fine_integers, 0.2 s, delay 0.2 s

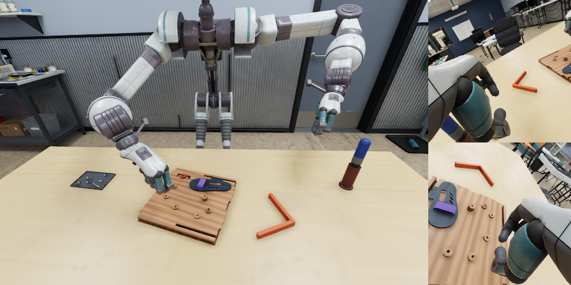R 793 -107 97, 1 -1 -100, 53 85 0, 3, tips 24 41 133, 27 74 135, 9 54 92. L 574 446 188, 25 -25 -93, -92 23 -31, 16, tips 24 -33 133, 26 -84 135, 9 -54 93. Base. Camera 1232 127 550, -85 -9 -52, -8 100 -3
79284,-10680,9704,8648,30117,-78,253,2439,4125,13311,2706,7409,13521,882,5428,9244,57443,44632,18806,-18362,24236,-5559,1578,2433,-3282,13342,2577,-8361,13508,877,-5438,9253,0,0,0

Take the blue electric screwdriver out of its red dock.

76415,-19692,11109,11619,29211,-91,128,2437,4220,13362,2703,7461,13571,886,5437,9224,51625,49542,20937,-19588,21885,-8840,1563,2459,-3249,13336,2579,-8319,13525,879,-5439,9264,-13,-3,0
